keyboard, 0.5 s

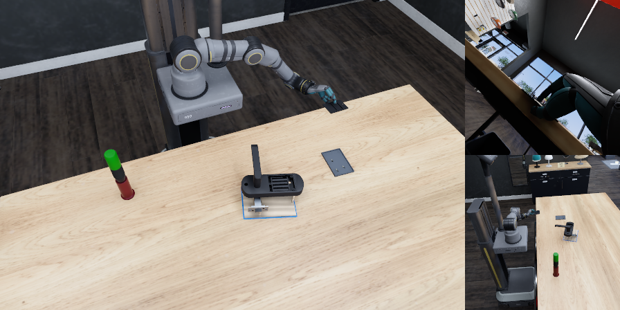R 434 1028 1100, 60 50 -63, 35 -87 -35, 7, tips 13 25 105, 13 52 105, 5 37 63. Base. Camera 1789, 0 79 62, 100 0 0

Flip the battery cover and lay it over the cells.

> x7 thumb -1 7 0 index 1 -7 0
